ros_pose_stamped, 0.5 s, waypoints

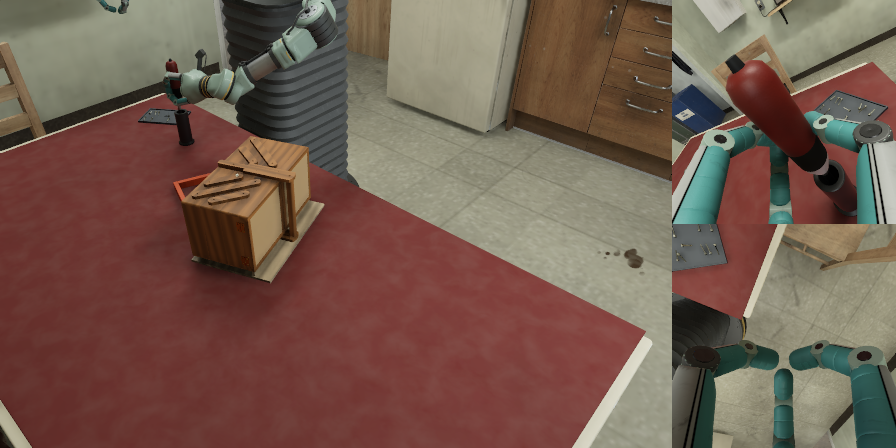R 454 -332 289, 9 -6 -99, -9 -99 5, 12, tips 0 -14 132, 12 7 132, -12 7 133. L 564 94 188, 17 -96 -21, -98 -17 -1, 17, tips 0 28 145, 5 -9 140, -6 -9 140. Base. Camera 1345 1459 835, -58 -54 -61, -67 74 -1
right_pose: {position: {x: 0.4536, y: -0.3316, z: 0.2887}, orientation: {x: 0.998, y: -0.042, z: 0.044, w: 0.028}}
right_gripper: {position: 0.0121}
right_thumb: {thumb_x: 0.0000, thumb_y: -0.0141, thumb_z: 0.1325}
right_index: {index_x: 0.0121, index_y: 0.0072, index_z: 0.1322}
right_middle: {middle_x: -0.0122, middle_y: 0.0067, middle_z: 0.1328}
left_pose: {position: {x: 0.5642, y: 0.0943, z: 0.1878}, orientation: {x: 0.594, y: -0.503, z: 0.483, w: 0.401}}
left_gripper: {position: 0.0172}
left_thumb: {thumb_x: 0.0000, thumb_y: 0.0281, thumb_z: 0.1451}
left_index: {index_x: 0.0052, index_y: -0.0091, index_z: 0.1404}
left_middle: {middle_x: -0.0063, middle_y: -0.0094, middle_z: 0.1403}
base: {forward: 0.0000, left: 0.0000, turn_left: 0.000}

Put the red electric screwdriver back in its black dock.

right_pose: {position: {x: 0.4535, y: -0.3318, z: 0.2887}, orientation: {x: 0.998, y: -0.042, z: 0.044, w: 0.028}}
right_gripper: {position: 0.0120}
right_thumb: {thumb_x: 0.0000, thumb_y: -0.0141, thumb_z: 0.1324}
right_index: {index_x: 0.0122, index_y: 0.0073, index_z: 0.1321}
right_middle: {middle_x: -0.0121, middle_y: 0.0075, middle_z: 0.1327}
left_pose: {position: {x: 0.5640, y: 0.0942, z: 0.1763}, orientation: {x: 0.595, y: -0.503, z: 0.483, w: 0.400}}
left_gripper: {position: 0.0022}
left_thumb: {thumb_x: -0.0010, thumb_y: 0.0002, thumb_z: 0.1310}
left_index: {index_x: -0.0037, index_y: 0.0050, index_z: 0.1314}
left_middle: {middle_x: 0.0057, middle_y: 0.0076, middle_z: 0.1284}
base: {forward: 0.0000, left: -0.0001, turn_left: 0.000}
